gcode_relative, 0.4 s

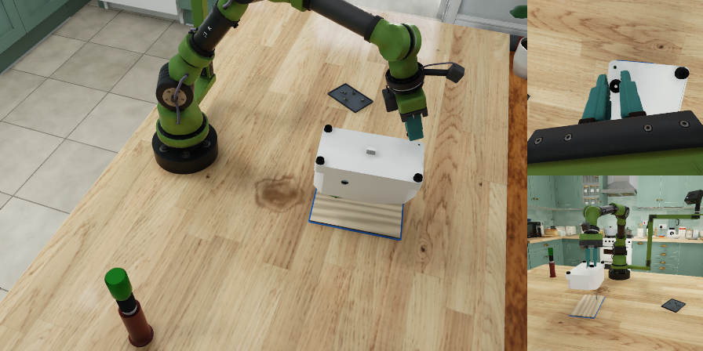R 544 5 240, 32 12 -94, 35 -94 0, 17. Camera 497 -789 904, -22 63 -74, 94 34 0

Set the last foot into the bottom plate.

G91 G1 X17.9 Y5.3 Z-10.8 A0.0 B0.0 C0.0 S11.4
